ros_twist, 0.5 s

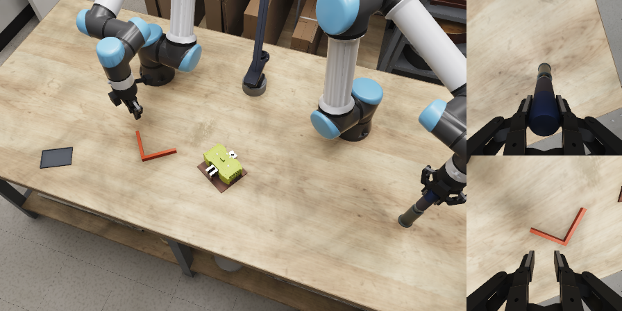R 390 -316 189, 0 0 -100, 50 87 0, 30. L 392 668 216, 0 0 -100, 50 87 0, 35. Camera 1011 281 1221, -47 -18 -86, -34 94 -1

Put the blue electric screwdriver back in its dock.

right_twist: {linear: {x: 0.000, y: 0.000, z: 0.000}, angular: {x: 0.00, y: 0.00, z: 0.00}}
right_gripper: {position: 0.030}
left_twist: {linear: {x: 0.000, y: 0.001, z: -0.014}, angular: {x: 0.01, y: 0.00, z: 0.00}}
left_gripper: {position: 0.025}
